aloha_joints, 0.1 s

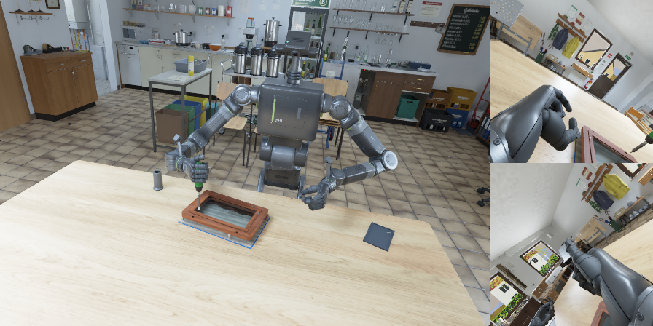R joints 16 40 -8 89 136 -55 -1, 476 -210 267, -14 99 7, 98 12 18, 0, tips 66 95 79, 22 37 65, 5 33 61, -11 30 60, -27 35 68. L joints 4 50 -40 123 142 23 -28, 423 108 164, 41 -87 -26, -91 -39 -14, 4, tips 18 -33 107, 18 -61 107, 6 -43 74, -10 -40 66, -21 -39 60. Torso joints 311. Base. Camera 1392 79 779, -87 -17 -45, -23 97 7
[0.071, 0.869, -0.695, 2.146, 2.477, 0.395, -0.485, 0.05, 0.018, -0.033, 0.107, 0.018, -0.061, 0.107, 0.006, -0.043, 0.074, -0.010, -0.040, 0.066, -0.021, -0.039, 0.060, 0.284, 0.691, -0.137, 1.555, 2.373, -0.953, -0.024, 0.00, 0.066, 0.095, 0.079, 0.022, 0.037, 0.065, 0.005, 0.033, 0.061, -0.011, 0.030, 0.060, -0.027, 0.035, 0.068, 0.311, 0.000, 0.000, 0.000]

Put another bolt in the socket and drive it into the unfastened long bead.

[0.070, 0.869, -0.695, 2.146, 2.476, 0.393, -0.485, 0.05, 0.018, -0.034, 0.106, 0.018, -0.061, 0.107, 0.006, -0.043, 0.074, -0.010, -0.040, 0.066, -0.021, -0.039, 0.060, 0.282, 0.682, -0.132, 1.517, 2.371, -0.975, -0.050, 0.00, 0.064, 0.096, 0.080, 0.023, 0.038, 0.062, 0.005, 0.037, 0.056, -0.012, 0.034, 0.056, -0.027, 0.036, 0.064, 0.311, 0.000, 0.000, 0.000]
